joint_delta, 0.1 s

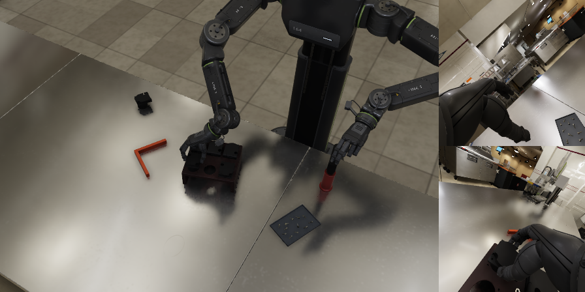R joints 80 17 -115 62 49 -73 141, 660 -187 114, 29 4 -96, 34 -94 6, 45, tips 14 12 105, 20 69 105, 5 69 104, -8 36 47, -18 35 43. L joints 83 77 -100 124 10 -40 82, 545 273 288, 49 -7 -87, -86 12 -50, 69, tips 13 2 105, 20 -80 105, 6 -80 106, -8 -34 55, -18 -33 50. Torso joints 780. Base. Camera 1447 382 1326, -56 -33 -76, -50 86 0

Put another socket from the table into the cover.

R491480503458517499464485t501515498i499492499m501493499r500500500l500500500 L500500500500500500500501t500500500i500500500r500500499l500500499 B500500500
